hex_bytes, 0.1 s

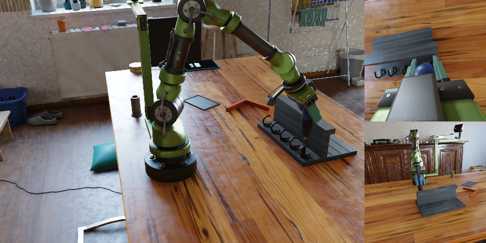R 389 526 1098, 51 85 15, 31 -1 -95, 40. Camera 1447, -2 44 90, 100 4 0

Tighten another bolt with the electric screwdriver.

7FC7FE806800800800FFC
